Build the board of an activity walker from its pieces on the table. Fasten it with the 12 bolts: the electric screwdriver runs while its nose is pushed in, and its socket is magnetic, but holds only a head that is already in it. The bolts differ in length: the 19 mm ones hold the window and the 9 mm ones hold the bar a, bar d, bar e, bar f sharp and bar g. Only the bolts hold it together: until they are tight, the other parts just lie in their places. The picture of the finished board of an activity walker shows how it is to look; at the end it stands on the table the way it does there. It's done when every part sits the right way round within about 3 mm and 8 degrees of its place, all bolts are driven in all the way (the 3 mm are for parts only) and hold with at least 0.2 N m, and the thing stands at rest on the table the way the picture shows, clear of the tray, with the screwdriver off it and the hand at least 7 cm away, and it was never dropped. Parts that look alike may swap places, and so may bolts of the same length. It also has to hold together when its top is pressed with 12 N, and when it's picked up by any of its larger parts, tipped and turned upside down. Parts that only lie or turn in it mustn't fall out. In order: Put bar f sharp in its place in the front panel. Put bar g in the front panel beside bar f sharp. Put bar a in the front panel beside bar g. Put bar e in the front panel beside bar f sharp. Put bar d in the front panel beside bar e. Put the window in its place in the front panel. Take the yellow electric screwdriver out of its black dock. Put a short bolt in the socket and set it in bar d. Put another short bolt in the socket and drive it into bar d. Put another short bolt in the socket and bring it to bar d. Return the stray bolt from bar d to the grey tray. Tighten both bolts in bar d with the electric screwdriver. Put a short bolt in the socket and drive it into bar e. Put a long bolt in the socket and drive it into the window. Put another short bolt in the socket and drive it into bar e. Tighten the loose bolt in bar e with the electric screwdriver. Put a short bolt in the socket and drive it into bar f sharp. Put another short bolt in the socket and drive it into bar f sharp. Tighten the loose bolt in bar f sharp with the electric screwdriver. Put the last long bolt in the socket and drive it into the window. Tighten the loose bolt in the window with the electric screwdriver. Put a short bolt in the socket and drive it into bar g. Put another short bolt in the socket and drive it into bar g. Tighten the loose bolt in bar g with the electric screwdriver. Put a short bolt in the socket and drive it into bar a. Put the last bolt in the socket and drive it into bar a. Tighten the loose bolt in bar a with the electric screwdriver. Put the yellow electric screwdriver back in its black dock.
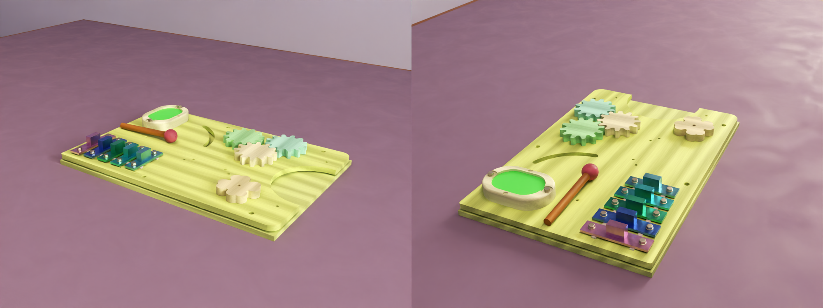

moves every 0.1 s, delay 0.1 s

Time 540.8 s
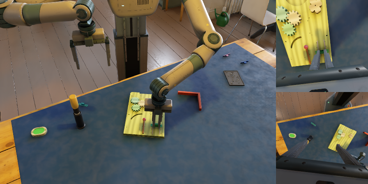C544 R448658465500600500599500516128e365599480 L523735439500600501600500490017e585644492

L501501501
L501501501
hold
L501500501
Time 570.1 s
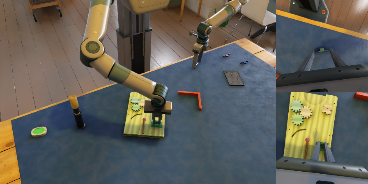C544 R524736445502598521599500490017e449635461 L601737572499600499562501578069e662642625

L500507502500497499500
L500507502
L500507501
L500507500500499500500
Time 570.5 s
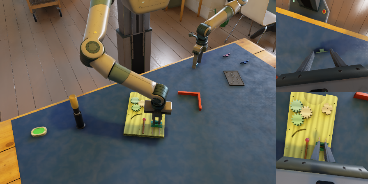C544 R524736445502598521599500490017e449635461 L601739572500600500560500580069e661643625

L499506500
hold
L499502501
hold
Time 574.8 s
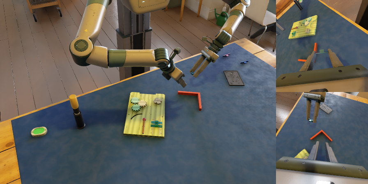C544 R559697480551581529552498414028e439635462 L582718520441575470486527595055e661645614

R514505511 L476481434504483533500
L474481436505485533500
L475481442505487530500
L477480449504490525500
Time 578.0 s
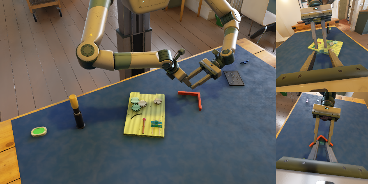C544 R566702485555578529547500412028e444641464 L568706486418537457453500588055e646663595

R504506504
R503505503
R502504502
R501502501
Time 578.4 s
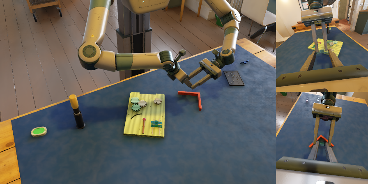C544 R568704486555578529547500412028e446642464 L568706486418537457453500588055e646663595

hold
hold
R500499501500500500472
hold
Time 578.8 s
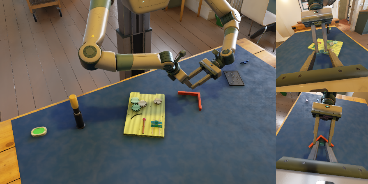C544 R568705486555579529547500412023e446643465 L568706486418537457453500588055e646663595

hold
hold
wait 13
L499499501500500500515
hold
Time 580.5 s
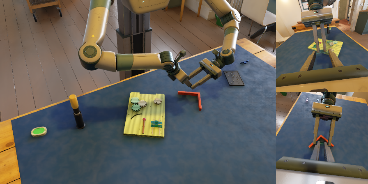C544 R568705486555579529547500412017e447643465 L568706486418537457453500588057e646663596

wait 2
L502498502
L506496504
R499499501 L514494509499500499500
L526492516498501497500e515487515
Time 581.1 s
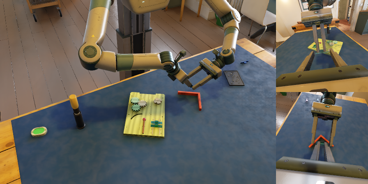C544 R568705486555579529547500412017e447643465 L568705486418537457453500588070e646663596

R497498500 L538493525497502493509
R494496498499499501500 L548497534494505488500
R487496492496496502500 L553503541492508483500
R477501485491491504500 L555508545490510479500
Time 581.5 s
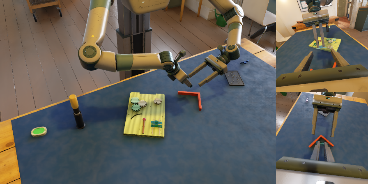C544 R568704486555579529547500412017e446643464 L579704493420541457455505589079e652658603

R468509476486485506500 L555511546490512476500
R461517469482480508500 L555513546490513475500
R458522465479476510500 L555514546491515475500
R456524463479474511500e499480491 L555514546491516476500
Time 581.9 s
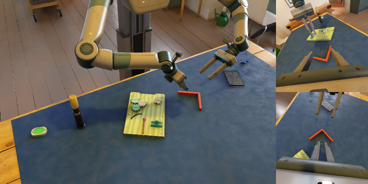C544 R559707479547585525559491419017e443638463 L597707507427555460470525592079e659648615

R456524463480473512500 L555514546492517476500e514469527
R455524463481472513500 L556514546493517477500
R455524463482472514500 L556513547493518477500
R455524462483471515500 L556512547494519477500
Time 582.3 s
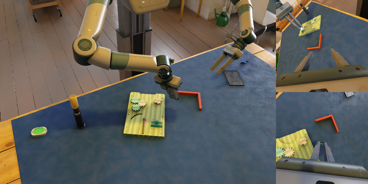C544 R546715467530594516581484443017e442632460 L615712522437570466495540592079e664638625

R455524464485471515500 L555511547495519477500
R457525466487472515500 L555511546496520478500
R463527472490477513500 L554512546497521478500
R473528479493483510500 L555513545498521479500
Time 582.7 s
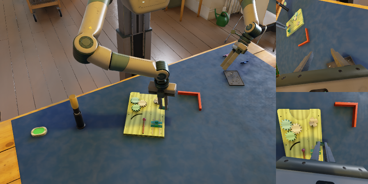C544 R532723456511599505596491474017e443629459 L633716536450582473524543587079e666629634

R483526487496490506500 L555513546498522479500
R491521494498495503500 L555512547499522480500
R495514498 L555511548500523480500
R498508500 L555509548501523481500
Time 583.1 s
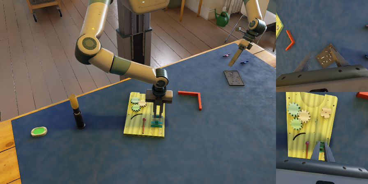C544 R525732450501600500599499490017e446631459 L651721551464591481554537576079e667622641

R499505501 L556510548503524481500
R499502501 L557510548504524481500
L556512548505524482500
L554513547505523484500
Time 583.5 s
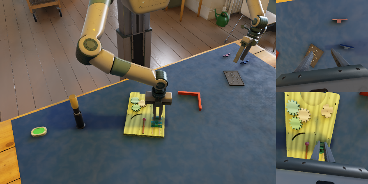C544 R525734450501600500600499490017e446632459 L670724566480598490578522559079e667617646

L548516542505521486500
L538521533504517488500
L526524522503512491500e500508494
L514523511
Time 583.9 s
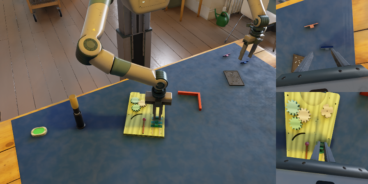C544 R525734450501600500600499490017e446632459 L686730580495600498592506539079e667615649

L506517505
R499500500
L499503501
hold
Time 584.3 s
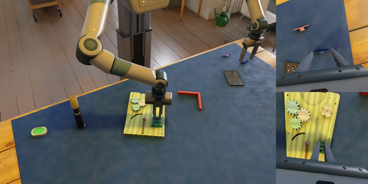C544 R525734450501600500600499490017e446632459 L690736583499600499594501533079e666617647

hold
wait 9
R499500500
R499502500500500501500
R499503500
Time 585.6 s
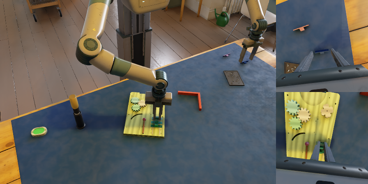C544 R525734450501600500599499490017e446632459 L690737583499600499594501533079e666617647

R499504501
R499503501
R499502501
R499501501
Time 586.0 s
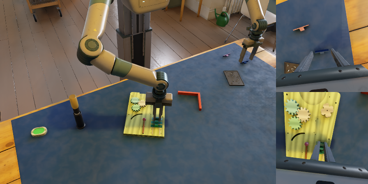C544 R525736450500600500600500490017e447632460 L690737583499600499594501533079e666617647

R499501501
R499501501
R499501501
R499501500
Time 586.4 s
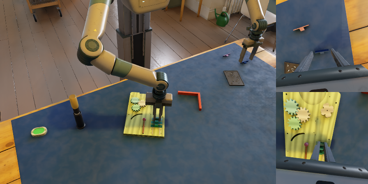C544 R525736450500600500600500490017e448633460 L690737583499600499594501533079e666617647

R498501500
R498501500
R498501501
hold
R499499501
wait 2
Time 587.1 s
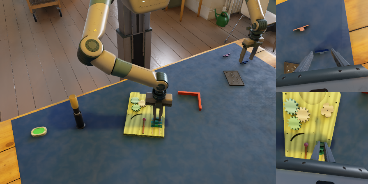C544 R525737450500600500600500490017e448633460 L690737583499600499594501533079e666617647

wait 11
R498498500
hold
R498498499
hold
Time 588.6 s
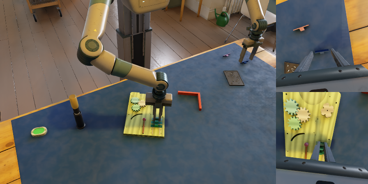C544 R525736450500600500600500490017e447633460 L690737583499600499594501533079e666617647

R498499500
R498500500
hold
R498501501
hold
R498501501
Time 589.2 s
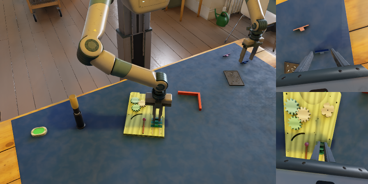C544 R524736450500600500600500490017e447633460 L690737583499600499594501533079e666617647

R499501500
hold
R499499500
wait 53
L498501501
L498503501
